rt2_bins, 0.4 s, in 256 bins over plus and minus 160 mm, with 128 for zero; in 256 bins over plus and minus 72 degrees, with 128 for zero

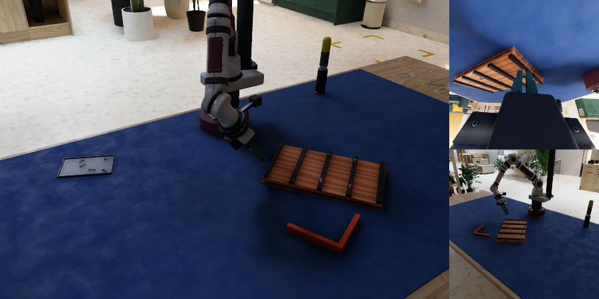R 317 -78 72, -4 59 -81, -100 -2 3, 6. Camera 1036 -634 653, -72 45 -53, 52 85 1

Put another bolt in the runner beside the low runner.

0 130 199 128 146 128 137 255
